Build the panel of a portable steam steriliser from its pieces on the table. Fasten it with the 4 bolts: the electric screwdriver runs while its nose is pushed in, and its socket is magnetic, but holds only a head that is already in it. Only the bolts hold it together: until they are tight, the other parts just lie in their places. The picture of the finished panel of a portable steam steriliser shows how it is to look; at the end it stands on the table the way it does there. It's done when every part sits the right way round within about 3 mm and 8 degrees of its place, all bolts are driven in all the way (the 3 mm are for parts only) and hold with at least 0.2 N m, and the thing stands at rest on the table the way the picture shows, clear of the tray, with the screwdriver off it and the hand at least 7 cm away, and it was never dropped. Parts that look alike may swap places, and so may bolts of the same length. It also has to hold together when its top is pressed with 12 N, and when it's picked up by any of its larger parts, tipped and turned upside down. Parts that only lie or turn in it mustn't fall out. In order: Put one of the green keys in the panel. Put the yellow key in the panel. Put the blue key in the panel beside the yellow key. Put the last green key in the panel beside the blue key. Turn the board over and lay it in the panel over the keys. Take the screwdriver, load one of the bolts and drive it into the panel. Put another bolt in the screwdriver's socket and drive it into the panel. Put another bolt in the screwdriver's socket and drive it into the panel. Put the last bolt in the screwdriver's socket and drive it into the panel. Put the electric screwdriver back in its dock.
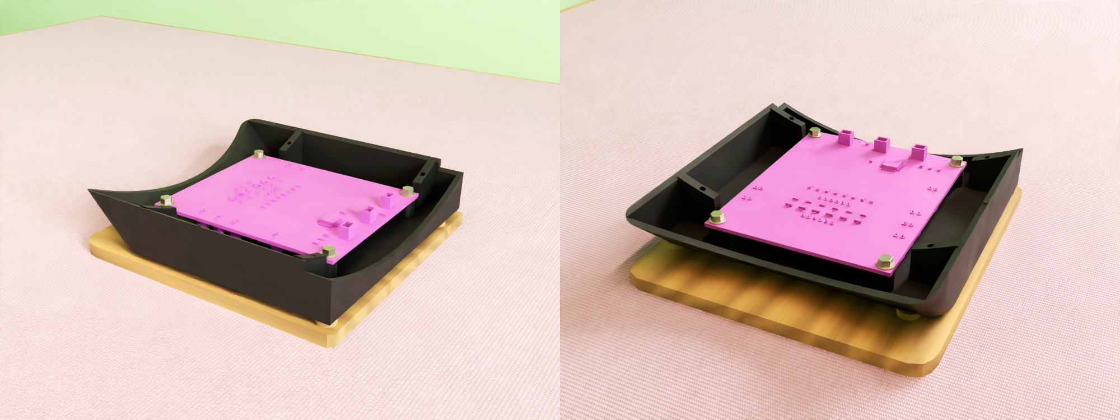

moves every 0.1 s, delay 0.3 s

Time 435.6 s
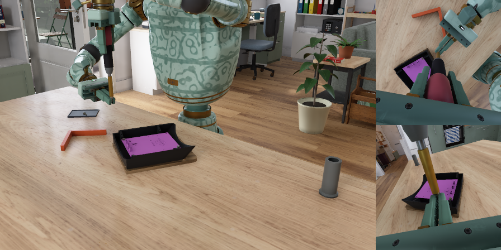C523 R441602543567524430428500431004e396584653 L439562544500600500536500593034e508519523

L500500501
L500499502
L500499501
L500499501
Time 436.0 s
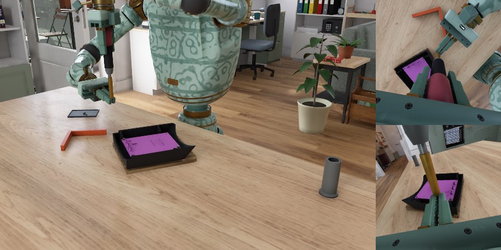C523 R441602543567524430428500431004e396584653 L440562544500600500536500593034e508519523

hold
hold
hold
hold
hold
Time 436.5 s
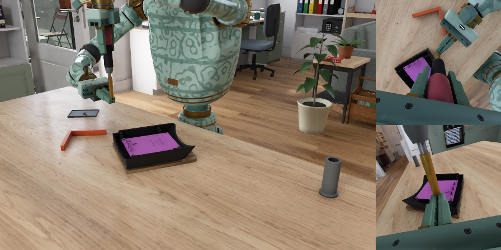C523 R441602543567523430428500431003e396584653 L439561544500600499536500593034e508519524

hold
hold
L501499501
hold
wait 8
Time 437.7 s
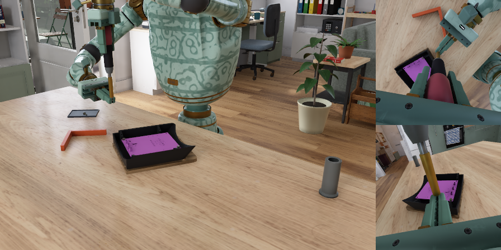C523 R441602543567523430428500431003e396584653 L439561544500600499536500593034e508519523

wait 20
R501500500500500500514
R501500500500500500509
hold
hold
R500499501
L500495501
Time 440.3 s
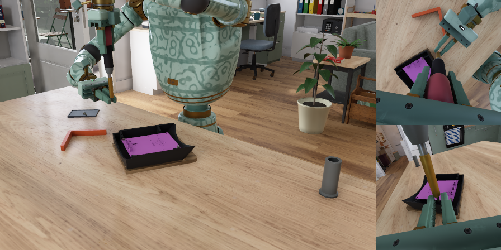C523 R441602543567523430428500431012e396584653 L439562544500600500536500593034e508519523

R500499501 L501492499
R497499504 L504492492
R494498507 L508496483
R491499511503501499500 L514504471
R489499514507502497500 L518512463
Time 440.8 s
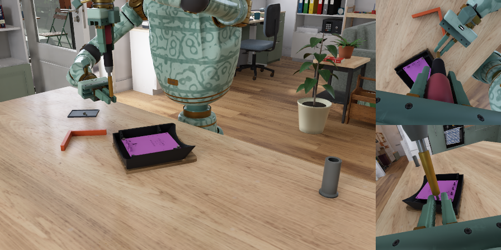C523 R441602543567523430428500431012e396584653 L439560544500600500536500593034e508518524

R489501515512504495500 L519517459
R491504514517506493500 L519518459499500500500
R492506513520508492500 L518517460
R493507513521508492500 L518515460
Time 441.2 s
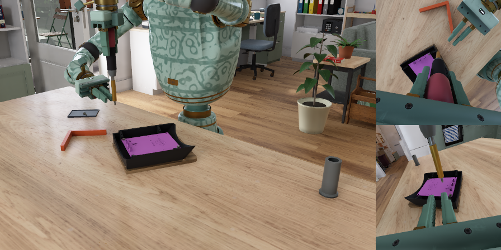C523 R437601548567525430427505432012e394582658 L445562532500600500536500593034e516519520

R493507514520508492500 L520516460
R492507515520508492500 L520516460
R492506515520509492500 L518516462
R492505514520511492500 L514517465500500501500
